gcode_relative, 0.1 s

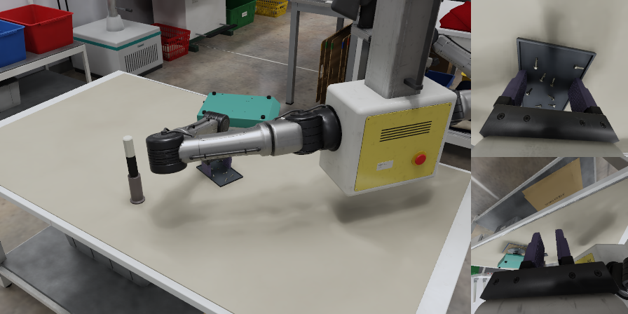R 352 -347 222, -11 32 -94, -95 -32 0, 23. L 331 403 15, 0 0 -100, 31 -95 0, 74. Base. Camera -953 759 899, 80 -27 -53, -32 -95 -1

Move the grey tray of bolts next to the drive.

T2 G91 G1 X-0.1 Y-0.4 Z0.5 A0.0 B-0.2 C0.0 S65.0
